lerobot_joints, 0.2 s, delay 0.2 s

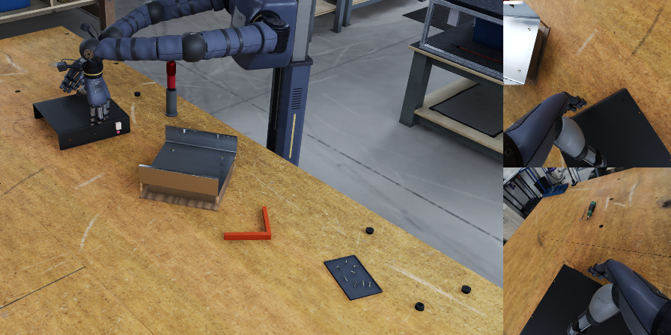R joints 75 14 -78 72 39 -64 144, 730 18 119, 46 68 -57, 54 -72 -44, 96, tips 15 -13 123, 21 105 124, 4 106 125, -13 107 122, -28 103 103. L joints 96 22 -106 44 104 -84 132, 706 209 122, 23 -57 -79, 29 -73 62, 96, tips 15 12 123, 21 -105 124, 4 -106 125, -12 -107 122, -28 -104 102. Torso joints 597. Base. Camera 861 2133 1152, -31 -78 -55, -94 33 6
{"right_j1.pos": 74.5, "right_j2.pos": 14.1, "right_j3.pos": -77.6, "right_j4.pos": 71.9, "right_j5.pos": 39.1, "right_j6.pos": -64.0, "right_j7.pos": 144.1, "right_grip.pos": 100, "right_thumb_x.pos": 15.1, "right_thumb_y.pos": -12.5, "right_thumb_z.pos": 122.9, "right_index_x.pos": 21.3, "right_index_y.pos": 105.0, "right_index_z.pos": 124.5, "right_middle_x.pos": 3.5, "right_middle_y.pos": 105.6, "right_middle_z.pos": 125.4, "right_ring_x.pos": -12.7, "right_ring_y.pos": 106.5, "right_ring_z.pos": 121.8, "right_little_x.pos": -27.6, "right_little_y.pos": 103.2, "right_little_z.pos": 102.8, "left_j1.pos": 96.0, "left_j2.pos": 21.9, "left_j3.pos": -105.8, "left_j4.pos": 44.3, "left_j5.pos": 104.4, "left_j6.pos": -83.7, "left_j7.pos": 132.3, "left_grip.pos": 100, "left_thumb_x.pos": 14.7, "left_thumb_y.pos": 11.7, "left_thumb_z.pos": 122.9, "left_index_x.pos": 20.9, "left_index_y.pos": -105.5, "left_index_z.pos": 124.3, "left_middle_x.pos": 4.0, "left_middle_y.pos": -106.5, "left_middle_z.pos": 125.0, "left_ring_x.pos": -12.5, "left_ring_y.pos": -107.0, "left_ring_z.pos": 121.9, "left_little_x.pos": -28.1, "left_little_y.pos": -104.0, "left_little_z.pos": 102.5, "t1.pos": 596.5, "forward.pos": 0.0, "left.pos": 0.0, "turn_left.pos": 0.0}

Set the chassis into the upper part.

{"right_j1.pos": 71.5, "right_j2.pos": 13.7, "right_j3.pos": -78.2, "right_j4.pos": 70.9, "right_j5.pos": 36.1, "right_j6.pos": -62.1, "right_j7.pos": 145.7, "right_grip.pos": 100, "right_thumb_x.pos": 15.1, "right_thumb_y.pos": -12.5, "right_thumb_z.pos": 123.0, "right_index_x.pos": 21.3, "right_index_y.pos": 106.3, "right_index_z.pos": 124.3, "right_middle_x.pos": 3.6, "right_middle_y.pos": 105.8, "right_middle_z.pos": 125.4, "right_ring_x.pos": -12.6, "right_ring_y.pos": 106.5, "right_ring_z.pos": 121.8, "right_little_x.pos": -27.9, "right_little_y.pos": 105.2, "right_little_z.pos": 102.2, "left_j1.pos": 93.2, "left_j2.pos": 21.7, "left_j3.pos": -105.6, "left_j4.pos": 43.8, "left_j5.pos": 103.3, "left_j6.pos": -81.4, "left_j7.pos": 131.7, "left_grip.pos": 100, "left_thumb_x.pos": 14.8, "left_thumb_y.pos": 11.3, "left_thumb_z.pos": 123.7, "left_index_x.pos": 20.8, "left_index_y.pos": -104.9, "left_index_z.pos": 124.6, "left_middle_x.pos": 4.0, "left_middle_y.pos": -106.7, "left_middle_z.pos": 125.0, "left_ring_x.pos": -12.7, "left_ring_y.pos": -106.4, "left_ring_z.pos": 121.1, "left_little_x.pos": -28.0, "left_little_y.pos": -104.2, "left_little_z.pos": 102.6, "t1.pos": 596.5, "forward.pos": 0.0, "left.pos": 0.0, "turn_left.pos": 0.0}
